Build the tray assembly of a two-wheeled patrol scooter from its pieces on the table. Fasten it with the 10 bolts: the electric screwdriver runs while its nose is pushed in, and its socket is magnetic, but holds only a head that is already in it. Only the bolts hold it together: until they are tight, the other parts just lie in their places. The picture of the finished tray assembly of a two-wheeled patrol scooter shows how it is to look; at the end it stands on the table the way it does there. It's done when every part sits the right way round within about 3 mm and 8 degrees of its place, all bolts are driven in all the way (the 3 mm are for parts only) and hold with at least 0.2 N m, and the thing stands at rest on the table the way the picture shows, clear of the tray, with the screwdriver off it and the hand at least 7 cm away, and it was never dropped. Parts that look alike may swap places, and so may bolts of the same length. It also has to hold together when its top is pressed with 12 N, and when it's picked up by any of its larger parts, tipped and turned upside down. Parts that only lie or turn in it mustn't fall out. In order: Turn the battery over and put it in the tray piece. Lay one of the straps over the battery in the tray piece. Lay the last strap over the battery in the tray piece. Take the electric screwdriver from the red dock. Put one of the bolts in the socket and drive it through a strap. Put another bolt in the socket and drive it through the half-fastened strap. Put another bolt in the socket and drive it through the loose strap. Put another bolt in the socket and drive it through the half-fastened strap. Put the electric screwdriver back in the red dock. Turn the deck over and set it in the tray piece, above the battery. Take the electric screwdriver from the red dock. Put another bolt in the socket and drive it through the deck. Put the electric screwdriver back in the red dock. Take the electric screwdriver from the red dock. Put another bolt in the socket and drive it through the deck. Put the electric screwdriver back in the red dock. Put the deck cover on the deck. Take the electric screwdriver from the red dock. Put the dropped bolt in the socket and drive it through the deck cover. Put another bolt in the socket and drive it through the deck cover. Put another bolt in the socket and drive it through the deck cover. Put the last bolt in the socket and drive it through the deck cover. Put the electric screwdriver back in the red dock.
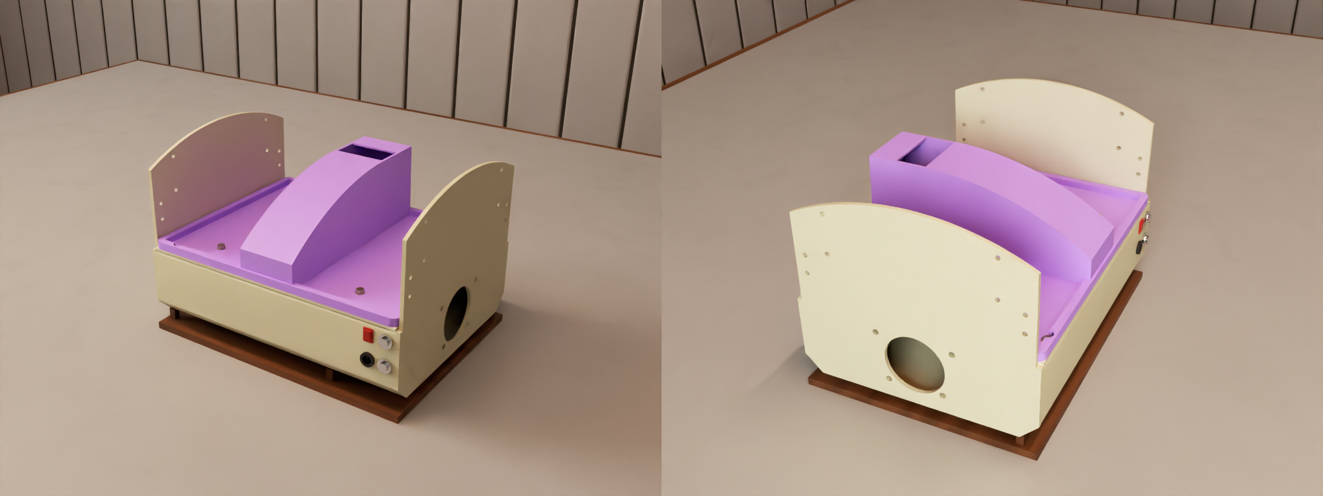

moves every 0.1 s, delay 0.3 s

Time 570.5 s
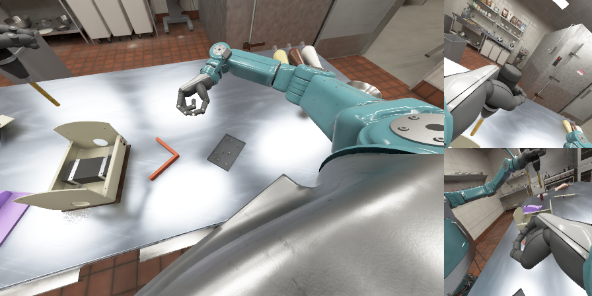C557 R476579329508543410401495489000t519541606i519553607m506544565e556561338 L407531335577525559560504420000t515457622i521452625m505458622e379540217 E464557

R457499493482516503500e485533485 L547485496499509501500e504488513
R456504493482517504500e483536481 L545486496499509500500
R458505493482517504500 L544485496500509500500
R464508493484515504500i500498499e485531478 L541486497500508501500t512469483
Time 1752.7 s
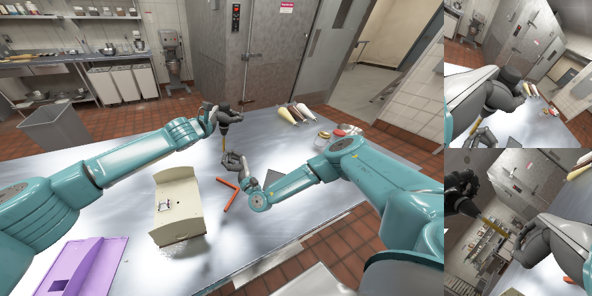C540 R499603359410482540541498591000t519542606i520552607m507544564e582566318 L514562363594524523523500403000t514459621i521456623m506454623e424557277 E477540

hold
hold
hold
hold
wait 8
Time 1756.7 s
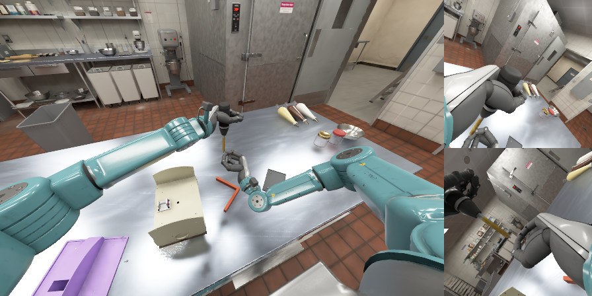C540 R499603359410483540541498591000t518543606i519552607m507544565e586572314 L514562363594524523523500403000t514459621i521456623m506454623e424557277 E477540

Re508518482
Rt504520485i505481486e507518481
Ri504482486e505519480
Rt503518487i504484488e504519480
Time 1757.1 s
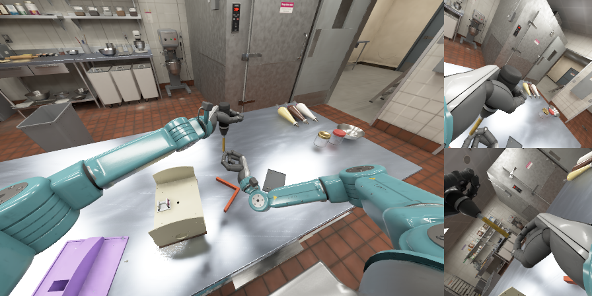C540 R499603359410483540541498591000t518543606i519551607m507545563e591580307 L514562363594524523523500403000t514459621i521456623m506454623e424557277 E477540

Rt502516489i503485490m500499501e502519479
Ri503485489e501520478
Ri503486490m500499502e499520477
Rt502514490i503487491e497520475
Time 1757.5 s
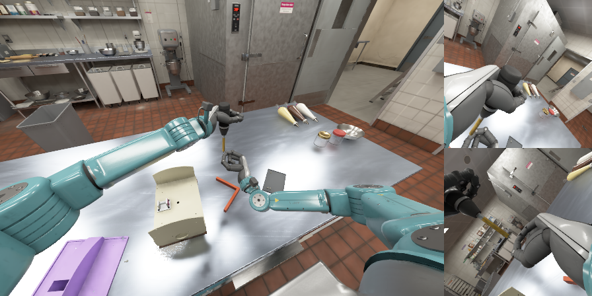C540 R499603359410483540541498591000t518543607i519551608m507545563e593587298 L514562363594524523523500403000t514459621i521456623m506454623e424557277 E477540

Re494520474
Ri503487491m500500501e492521473
Re489521472
Re486521472
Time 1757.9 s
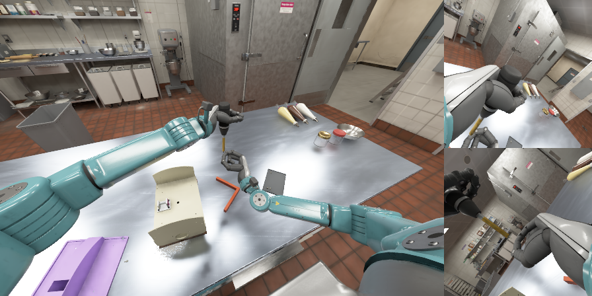C540 R499603359410483540541498591000t518543607i519551608m507544565e593596288 L514562363594524523523500403000t514459621i521456623m506454623e424557277 E477540

Re483520471
Re480519471
Re477517472
Re474516473
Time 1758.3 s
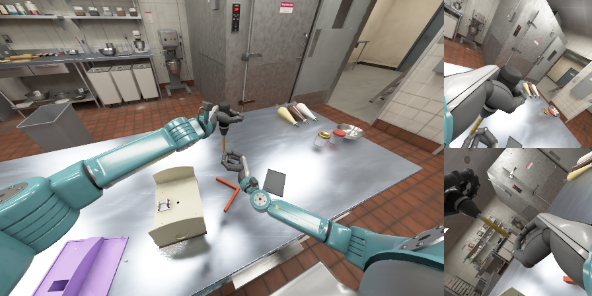C540 R499603359410483540541498591000t518543607i519551608m507544566e588605277 L515562363594524523523500403000t514459621i521456623m506454623e424557277 E477540

Re473513475
R501500498e477510479 L498500499
R507503491t502509493i502492494m500500502e495503483 L488502498500499501500
R512504485500500500500t500499497i500501498m499500505 L477504495500498501500
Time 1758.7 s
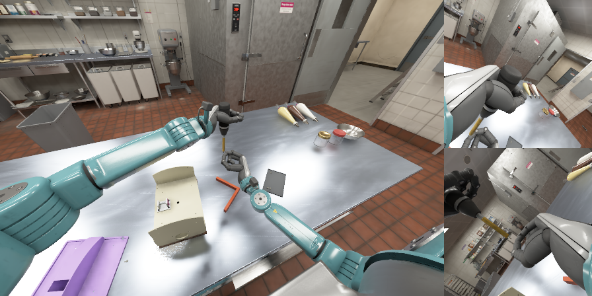C540 R499603359410483540541498591000t518543607i519551608m507544566e579612265 L514562363594524523523500403000t514459621i521456623m506454623e424557277 E477540

R512501484499498496500t500492500i499508500e502500477 L464505491500497500500
R510496488498496492500t500492501m500500502e475507465 L456507488500496500500
R505492493497494488500t500494501i499506501m500500502 L456506490500496500500
R502491498495493485500t500497500m500500502 L462505493500497500500
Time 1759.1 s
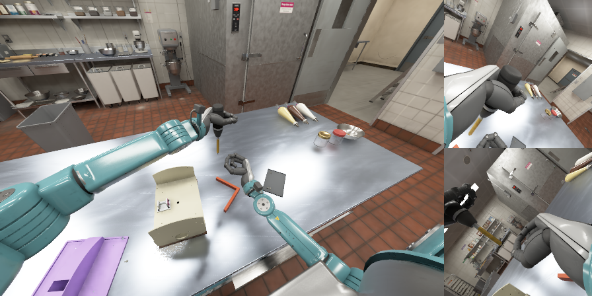C540 R502604355410484540540498591000t518542606i519552607m506544569e576614256 L508563362594525525525501403000t514459621i521456623m506454623e420558276 E477540

R502490501494492483500m500500502e485502506 L465505495500497501500
R502488502494490480500m500500502e516499525 L461506495499497501500
R503487503495489476500m500500502e536495540 L454507495500496501500
R504488505495489474500 L450509495500496501500
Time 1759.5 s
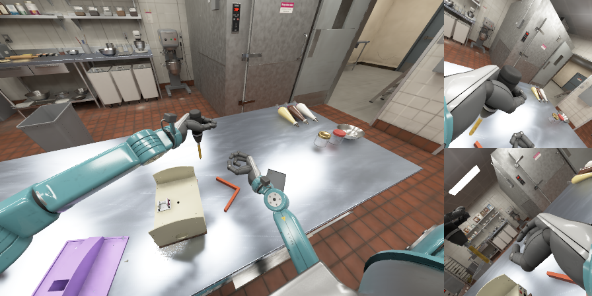C540 R505601352405503532531496595002t518535606i518559608m506544572e561617245 L490566359592524530531501405000t514459621i521456623m506454623e406563268 E477540

R505490507496489473500m500500501 L450509494500496500500
R506493508498488473500 L449509492500496500500e474494475
R508496508500488473500 L449510490500496501500
R509497508500488473500 L451510490499496501500
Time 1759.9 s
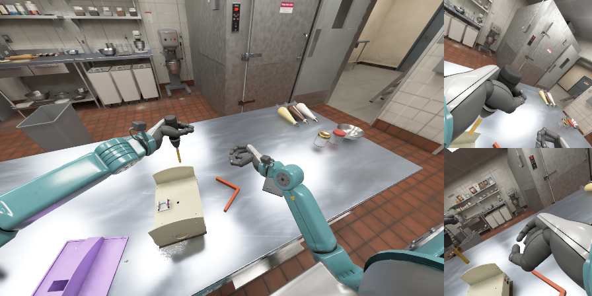C540 R506598354409539515515496599003t518534606i518560608m506544574e571615260 L470569357590525536537501407000t514459621i521456623m506454623e395563259 E477540

R509497508500488472500 L455513490499496500500
R508498508500488472500 L469523492500497500500
R507500507501489473500 L485534495
R505504505503489474500e499478530 L496539499
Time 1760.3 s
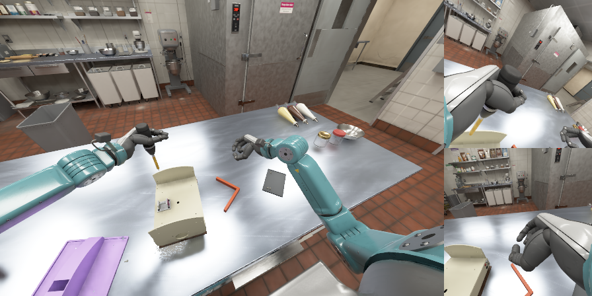C540 R510597357430572501496495600002t518534606i518560608m506544574e582606281 L448574353588524542543501410000t514459621i521456623m506454623e384562248 E477540

R502507503505488474500 L501539501
R499509501506488475500 L501531500
R498510500506489476500 L500521499
R497509499505491481500 L500511499
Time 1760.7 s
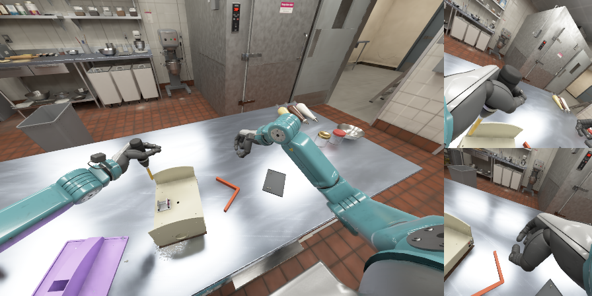C540 R514599359465593494477498597002t518534606i518560608m506544574e585594297 L442589352587524543544501410000t514459621i521456623m506454623e383568243 E477540

R497506499504494487500e499489510 L500504500
R498503499503497494500 L500500500
R499501500501499498500
hold
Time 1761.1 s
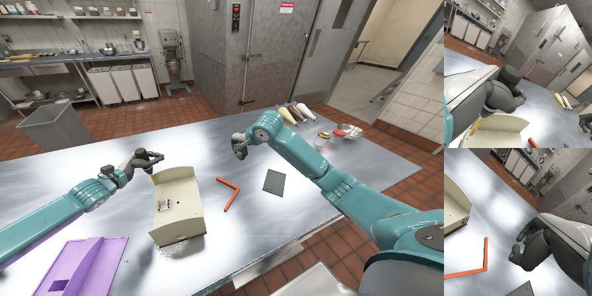C540 R515603359496600499463500593002t518534606i518560608m506544574e583588305 L442597352587524543544501410000t514459621i521456623m506454623e386574243 E477540

hold
hold
hold
E502501
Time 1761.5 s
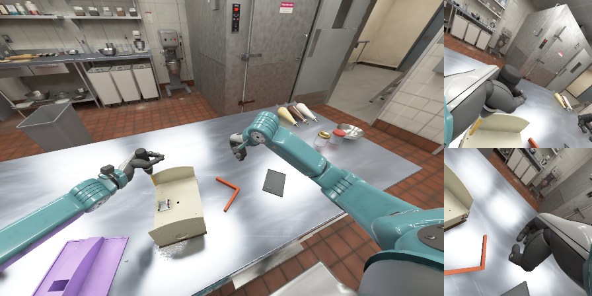C540 R514604359500600500461500592002t518534606i518560608m506544574e583586306 L442597352587524543544501410000t514459621i521456623m506454623e386574243 E477540

E517510
E544525
E571542
E584549
E575544
E548528
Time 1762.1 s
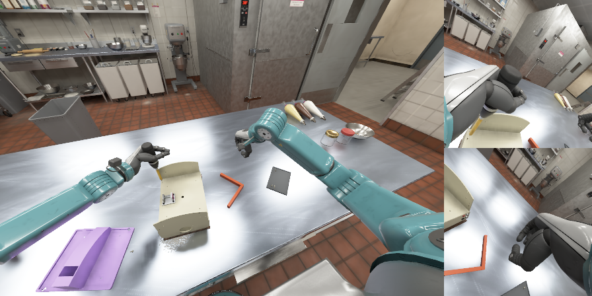C542 R523603358500600500468500595002t518534606i518560608m506544574e588585301 L450596356590524537538501408000t514459621i521456623m506454623e387574251 E481543

hold
hold
hold
hold
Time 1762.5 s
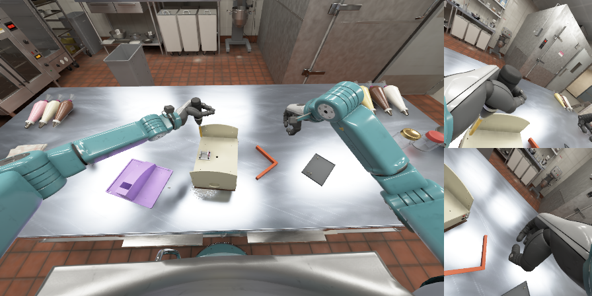C553 R562600346500600500499500600002t518534606i518560608m506544574e606582271 L492593367597524507507501400000t514459621i521457623m506454623e400570287 E499553

hold
hold
hold
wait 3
Li495531477
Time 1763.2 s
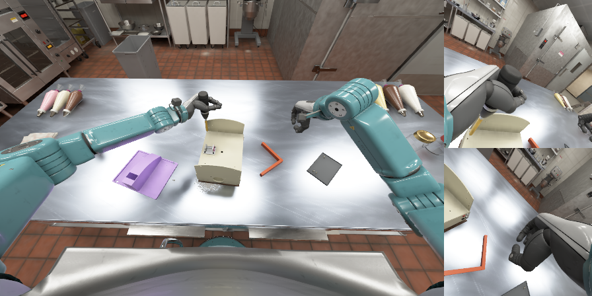C554 R566599345500600500502500600002t518534606i518560608m506544574e607582268 L496592367597524504504501400000t514459621i521457623m506454623e401570290 E501554

hold
hold
Li495532476
hold
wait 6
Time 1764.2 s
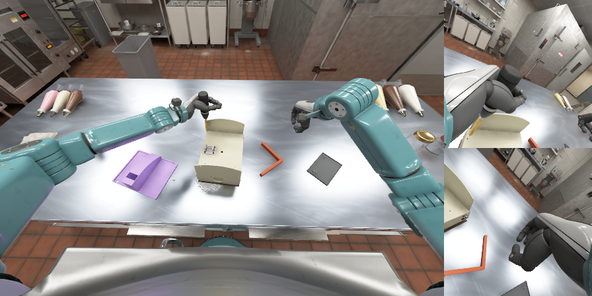C554 R566599345500600500502500600002t518534606i518560608m506544574e607582268 L496592367597524504504501400000t514458621i521456623m506454623e401570290 E501554

hold
hold
hold
hold
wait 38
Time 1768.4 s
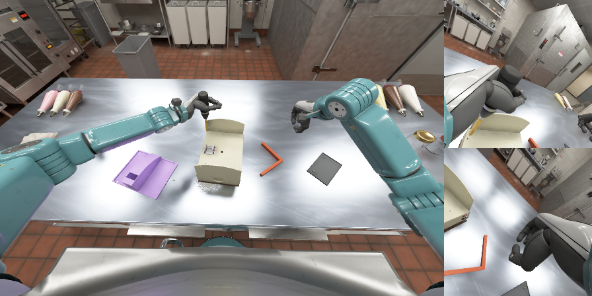C554 R566599345500600500502500600002t518534606i518560608m506544574e607582268 L496592367597524504504501400000t514458621i521456623m506454623e401570290 E501554

hold
hold
hold
hold
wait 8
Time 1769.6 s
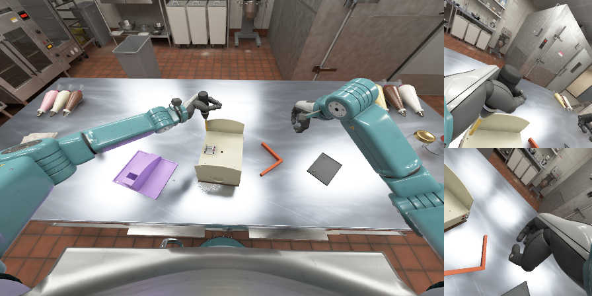C554 R566599345500600500502500600002t518534606i518560608m506544574e607582268 L496592367597524504504501400000t514458621i521456623m506454623e401570290 E501554

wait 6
L499501499
L499503498
L499505498
L500504499501500501500
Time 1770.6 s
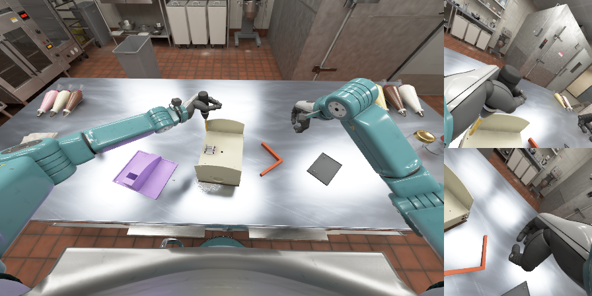C554 R566599345500600500502500600002t518534606i518560608m506544574e607582268 L496592367597524504504501400000t514458621i521456623m506454623e401570290 E501554

L500503499
L500503500
L500503500
hold
